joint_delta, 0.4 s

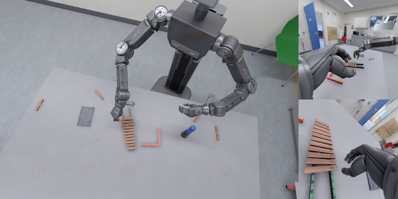R joints 57 27 -74 66 36 -50 47, 651 -157 82, -1 -1 -100, 100 5 -1, 22, tips 12 22 104, 19 57 106, 5 56 106, -8 33 55, -18 32 50. L joints -6 52 -1 121 101 -46 -1, 420 174 268, -7 -78 -62, -89 33 -31, 33, tips 13 -17 105, 20 -62 105, 5 -62 106, -9 -34 55, -18 -33 50. Torso joints 783. Base. Camera 837 147 1137, -36 -18 -92, -54 84 5

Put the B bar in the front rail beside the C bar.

R500500500500500500500501t500501500i500500500m500500500r500500500l500500500 L713527345439341419554500i500500500m500500500r500500500l500500500 B500500500
